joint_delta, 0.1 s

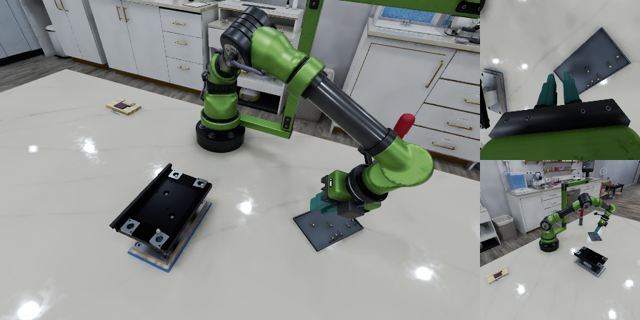R joints -32 52 44 77 -62 107 29, 227 361 81, -23 -35 -91, -29 92 -28, 18. Camera 607 294 500, -70 -25 -67, -38 92 6

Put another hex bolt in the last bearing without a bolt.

R509500513512494484425500
